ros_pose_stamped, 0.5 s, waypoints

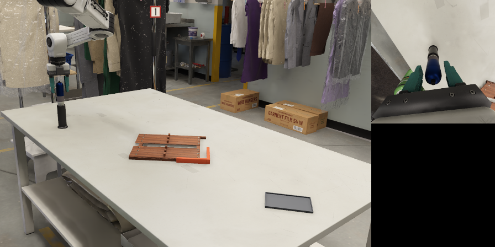R 533 526 188, 0 0 -100, 98 -22 0, 54. Base. Camera -189 -1248 644, 61 72 -32, 77 -64 3
pose: {position: {x: 0.5326, y: 0.5264, z: 0.1876}, orientation: {x: 0.780, y: 0.626, z: -0.002, w: 0.001}}
gripper: {position: 0.0538}
base: {forward: 0.0000, left: 0.0000, turn_left: 0.000}

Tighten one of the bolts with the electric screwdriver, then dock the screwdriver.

pose: {position: {x: 0.5337, y: 0.5264, z: 0.2589}, orientation: {x: 0.780, y: 0.626, z: -0.003, w: 0.001}}
